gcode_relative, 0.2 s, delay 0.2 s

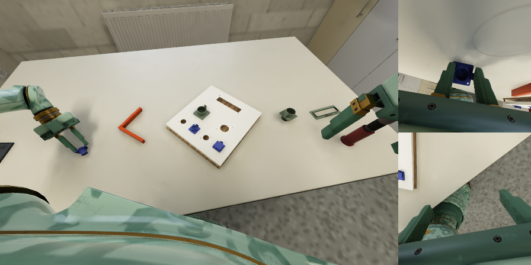R 370 -241 287, 0 0 -100, 0 -100 0, 110. L 289 522 22, -34 -59 -73, 87 -50 0, 31. Base. Head 15 58. Camera 167 18 516, 51 14 -85, 26 -97 0

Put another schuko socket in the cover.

T2 G91 G1 X8.1 Y-5.4 Z21.9 A1.8 B-0.8 C0.0 S27.7
